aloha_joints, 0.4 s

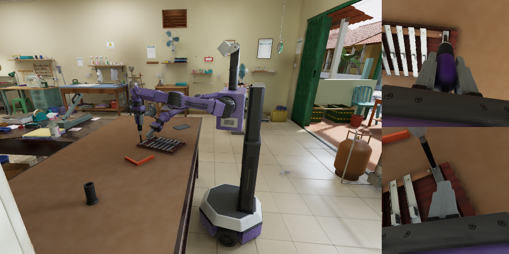R joints 82 1 71 51 137 21 -59, 648 166 56, 34 78 -52, 92 -40 0, 0. L joints 104 26 74 49 -38 -110 -47, 659 247 187, 1 -1 -100, 97 -24 1, 30. Torso joints 672. Base. Camera -65 1325 581, 29 -90 -33, -95 -30 0
[1.814, 0.453, 1.286, 0.863, -0.666, -1.914, -0.818, 0.32, 1.431, 0.016, 1.237, 0.898, 2.394, 0.370, -1.030, 0.00, 0.672, 0.000, 0.000, 0.000]

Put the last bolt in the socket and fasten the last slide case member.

[1.808, 0.448, 1.284, 0.857, -0.670, -1.905, -0.823, 0.00, 1.432, 0.017, 1.237, 0.900, 2.394, 0.368, -1.029, 0.00, 0.672, 0.000, 0.000, 0.000]
